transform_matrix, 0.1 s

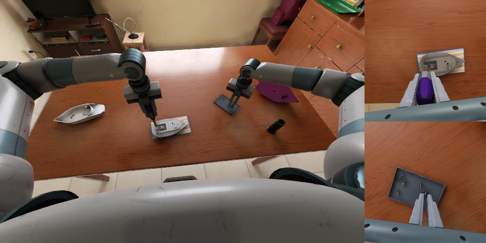R 586 -357 30, -1 1 -100, -63 -78 0, 9. L 475 105 166, -1 0 -100, 13 -99 0, 29. Base. Camera 123 -8 676, 50 -5 -86, -9 -100 0
right matrix: 0.776 -0.630 -0.005 0.586 -0.630 -0.776 0.006 -0.357 -0.008 -0.001 -1.000 0.030; gripper: 0.009
left matrix: 0.991 0.134 -0.007 0.475 0.134 -0.991 -0.005 0.105 -0.007 0.004 -1.000 0.166; gripper: 0.029
base: 0.000 0.000 0.000

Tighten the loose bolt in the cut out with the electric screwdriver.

right matrix: 0.776 -0.631 -0.004 0.586 -0.630 -0.776 0.008 -0.357 -0.008 -0.003 -1.000 0.030; gripper: 0.010
left matrix: 0.991 0.134 -0.006 0.483 0.134 -0.991 -0.004 0.106 -0.006 0.003 -1.000 0.160; gripper: 0.019
